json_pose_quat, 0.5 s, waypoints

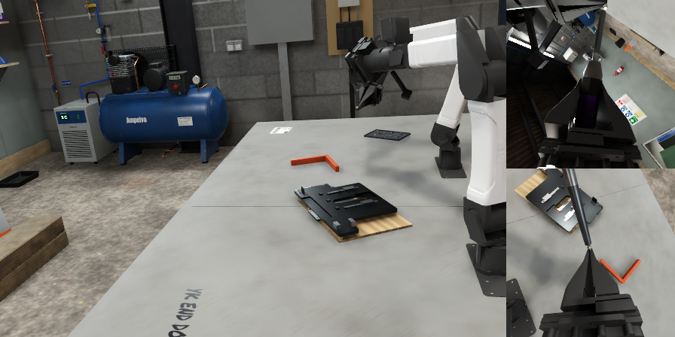R 328 -243 217, 40 57 -72, 92 -26 30, 2. L 326 -147 319, 69 -71 -15, 56 65 -52, 31. Camera 276 1222 540, 25 -91 -32, -97 -23 -10
{"right": {"position": [0.328, -0.243, 0.217], "rotation": [0.094, -0.706, -0.602, -0.361], "gripper": 0.002}, "left": {"position": [0.326, -0.147, 0.319], "rotation": [0.509, 0.093, 0.752, -0.409], "gripper": 0.031}}

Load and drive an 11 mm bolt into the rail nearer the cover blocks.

{"right": {"position": [0.328, -0.241, 0.220], "rotation": [0.098, -0.701, -0.602, -0.369], "gripper": 0.000}, "left": {"gripper": 0.021}}
